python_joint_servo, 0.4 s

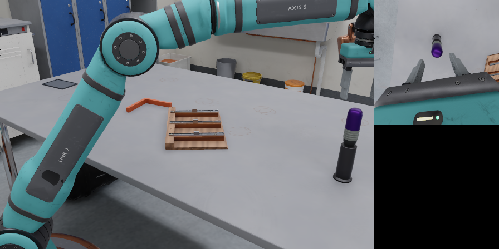R joints 27 28 57 1 94 -85, 835 -396 240, 1 1 -100, -84 54 0, 62. Base. Camera 40 -858 526, 49 77 -41, 84 -54 -1
arm.servo_j([0.476, 0.495, 0.998, 0.012, 1.641, -1.477])
arm.gripper.move(0.062)
base.move(0.000, 0.000, 0.000)

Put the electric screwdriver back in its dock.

finish()
